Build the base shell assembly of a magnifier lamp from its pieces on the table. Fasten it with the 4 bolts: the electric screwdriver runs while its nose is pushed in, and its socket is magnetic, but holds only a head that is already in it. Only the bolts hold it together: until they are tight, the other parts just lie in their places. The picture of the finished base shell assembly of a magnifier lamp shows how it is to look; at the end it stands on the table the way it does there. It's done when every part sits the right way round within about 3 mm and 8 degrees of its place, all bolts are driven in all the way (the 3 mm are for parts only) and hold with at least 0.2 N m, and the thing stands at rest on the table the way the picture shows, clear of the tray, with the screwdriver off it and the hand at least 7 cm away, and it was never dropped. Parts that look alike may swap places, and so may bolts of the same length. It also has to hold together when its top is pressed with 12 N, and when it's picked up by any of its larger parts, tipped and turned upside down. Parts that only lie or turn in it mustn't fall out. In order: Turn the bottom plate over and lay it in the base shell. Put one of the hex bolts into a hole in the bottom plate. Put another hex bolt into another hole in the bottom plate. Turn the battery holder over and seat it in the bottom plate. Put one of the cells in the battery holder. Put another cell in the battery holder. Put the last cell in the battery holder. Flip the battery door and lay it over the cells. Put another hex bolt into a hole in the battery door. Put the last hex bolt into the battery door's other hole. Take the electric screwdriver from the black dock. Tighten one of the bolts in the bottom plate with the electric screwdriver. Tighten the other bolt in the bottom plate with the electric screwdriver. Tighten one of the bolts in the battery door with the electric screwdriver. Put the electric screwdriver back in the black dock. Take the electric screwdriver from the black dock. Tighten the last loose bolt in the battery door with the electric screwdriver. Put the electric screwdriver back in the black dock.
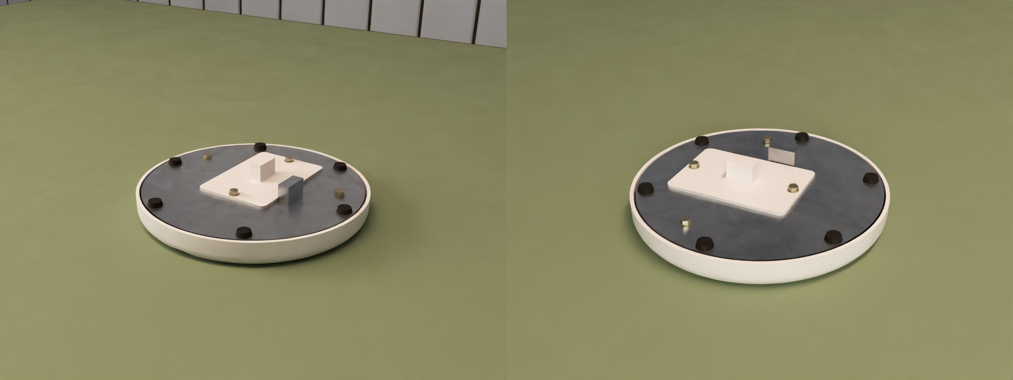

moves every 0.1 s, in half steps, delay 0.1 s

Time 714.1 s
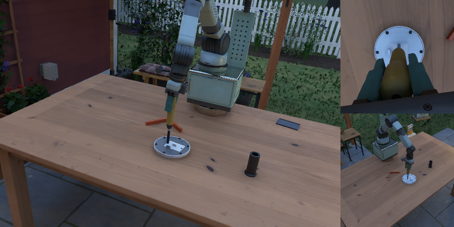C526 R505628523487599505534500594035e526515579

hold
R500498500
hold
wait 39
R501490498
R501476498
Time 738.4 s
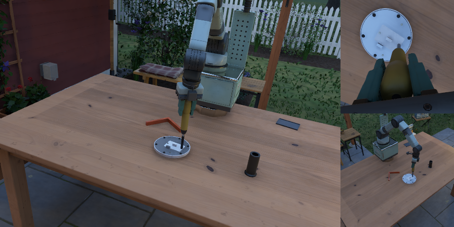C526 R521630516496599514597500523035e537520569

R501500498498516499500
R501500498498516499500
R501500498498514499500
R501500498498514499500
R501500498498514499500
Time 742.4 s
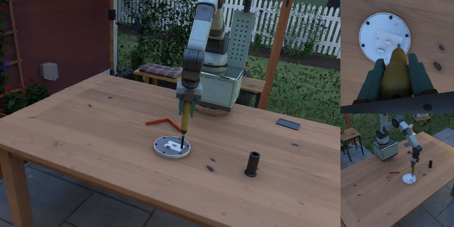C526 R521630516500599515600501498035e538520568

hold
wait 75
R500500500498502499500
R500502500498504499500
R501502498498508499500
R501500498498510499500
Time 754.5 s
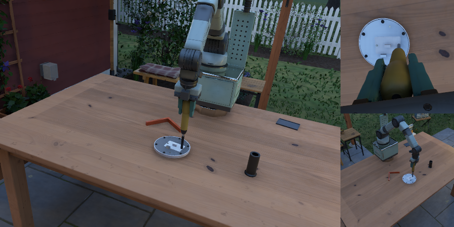C526 R521630516504599514594500466035e538520568

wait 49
R500502500
hold
hold
hold
hold
R500504500
R500504500500504500500
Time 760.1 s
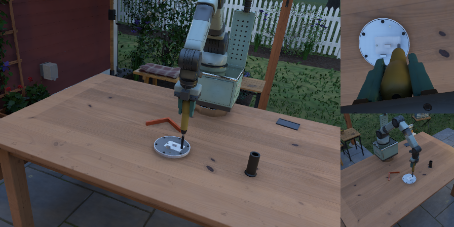C526 R521630516505599514594500466035e538520568

R500502500500510500500
R500502500500512500500
R500502500500512500500
R500502500500512500500
R500502500500514500500
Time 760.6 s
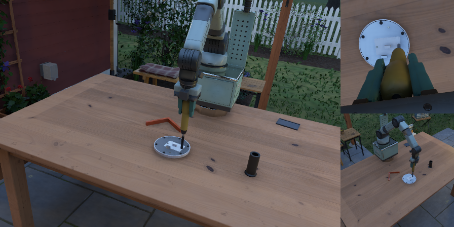C526 R521630516506599513591500458035e538520568

R500504500499514502500
R502504501499512502500
R500502500500512500500
R500502500500512500500
R500502500500512500500
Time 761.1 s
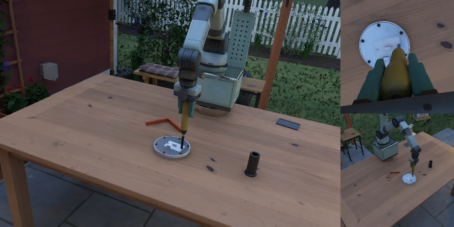C526 R521630516507599512586500448035e539520568

R500502500500512500500
R500502500500512500500
R500502500500512500500
R500502500499512502500
R500502500499512502500
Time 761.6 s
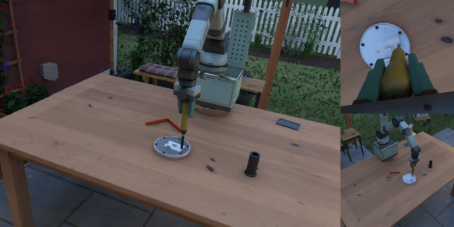C526 R522630516509599511579500439035e539520568

R501504498500512500500
R501502498500512500500
R500502500500512500500
R500502500500512500500
R500502500500514500500
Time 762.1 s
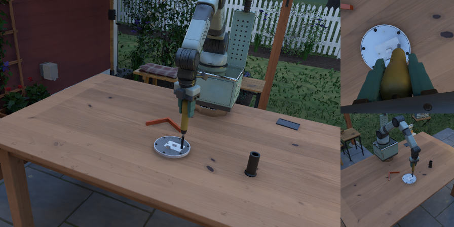C526 R522630516510599510572500431035e539520568

R500502500499512502500
R500504500499512502500
R500502500500512500500
R500502500500512500500
R500502500500512500500
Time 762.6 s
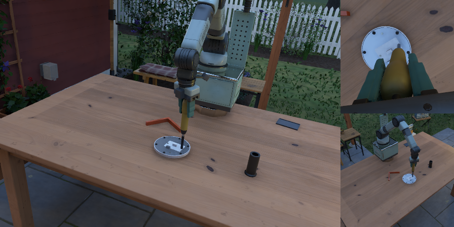C526 R522630516511599509564500423035e540519568

R500504500500512500500
R500504500500512500500
R500502500500514500500
R500502500500512500500
R500504500499512502500
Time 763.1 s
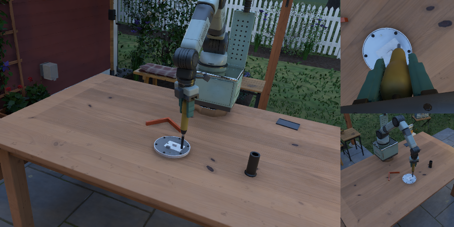C526 R522630516512599508555500417035e540519568

R500504500499512502500
R500502500500512500500
R500502500500512500500
R501502498500512500500
R501502498500512500500
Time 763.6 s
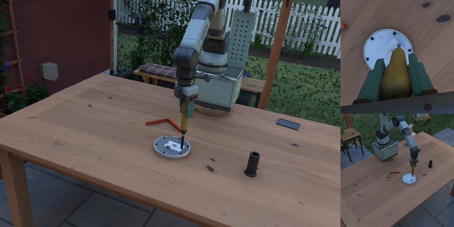C526 R522630516512599507546500411035e541519568

R500504500500512500500
R500504500499512502500
R500502500499512502500
R500502500500514500500
R500504500500514500500
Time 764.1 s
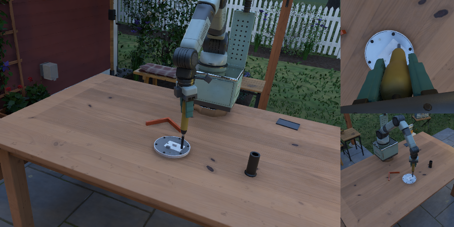C526 R522630515513599505536500407035e541519568

R500504500500512500500
R500502500500512500500
R500502500500512500500
R500504500500512500500
R500504500500512500500
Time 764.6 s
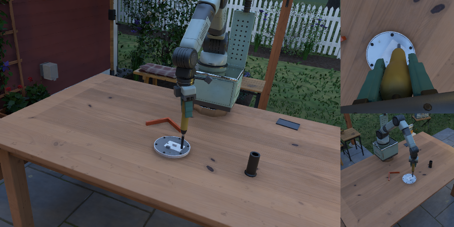C526 R522630515514599504525500403035e542519568

R500502500500512500500
R500502500500512500500
R500504500500512500500
R500504500499512502500
R500504500499512502500
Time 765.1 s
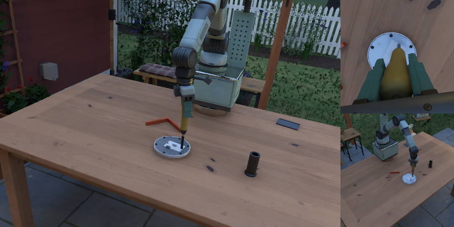C526 R522630515514599503516500401035e542518569

R500502500500512500500
R500502500500512500500
R500502500500512500500
hold
hold
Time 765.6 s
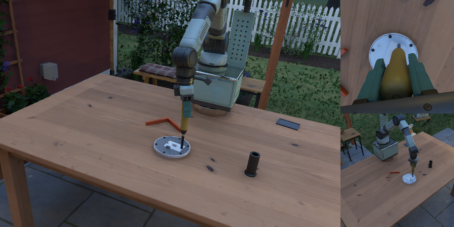C526 R522630515514599501506500400035e543518569

hold
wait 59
R501504498
R501506498
R501516498
R500520500
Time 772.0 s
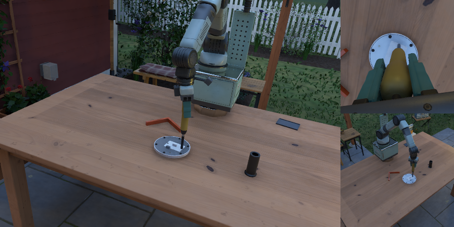C526 R522630515514599501505500400035e543518568

R500516500
R500512500
R502502501
R502496501
R503496500
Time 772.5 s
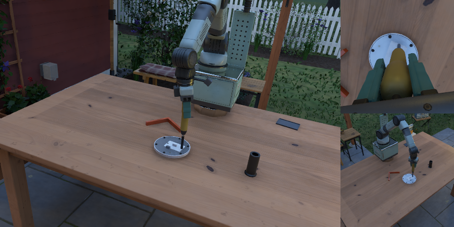C526 R522630515514599501506500400035e543518569

hold
hold
hold
hold
hold
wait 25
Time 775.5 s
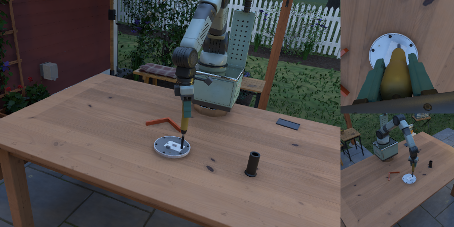C526 R522630515514599501506500400035e543518569

hold
hold
hold
hold
hold
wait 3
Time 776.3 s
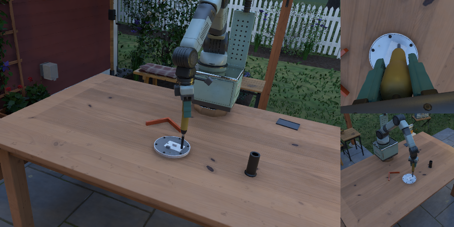C526 R522630515514599501506500400035e543518569

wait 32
R500500500500496500500
R500498500500492500500
hold
R500494500498498499500
R500486500
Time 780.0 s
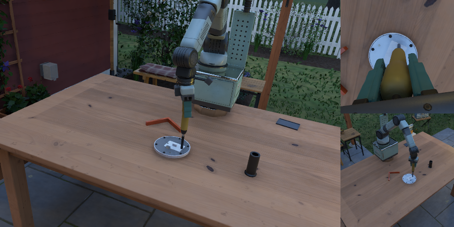C526 R522630515513599502509500400035e543518569

R500480500
R501484498
hold
R500498500
hold
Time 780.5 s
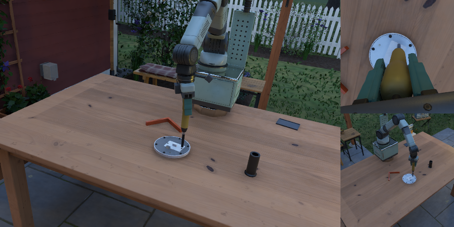C526 R522627515514599501509500400035e543517570

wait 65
R500490500
R500476500
R509454495500496500500
R525434491500490500500
R541420483500486500500
R552418475502484501500
